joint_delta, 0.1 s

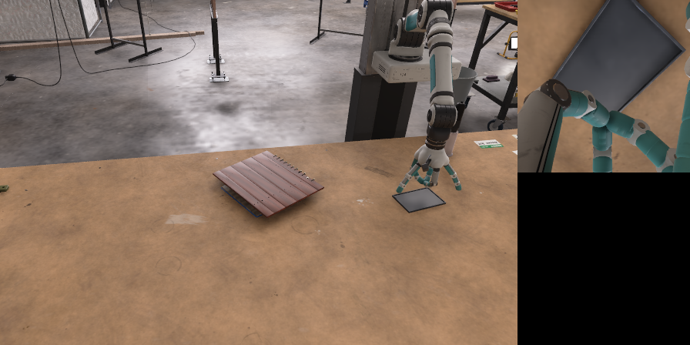R joints 15 59 69 0 50 168, 709 -178 56, 3 0 -100, -100 7 -3, 1, tips 0 -6 131, 100 -33 139, 6 6 133, -7 7 133, -100 -33 139. Torso joints 672. Base. Camera 1744 -885 864, -82 11 -56, 14 99 0

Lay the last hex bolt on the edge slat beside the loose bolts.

R531468535497497386499t500501499i500500500m497498498r504497497l500500500 B500500500
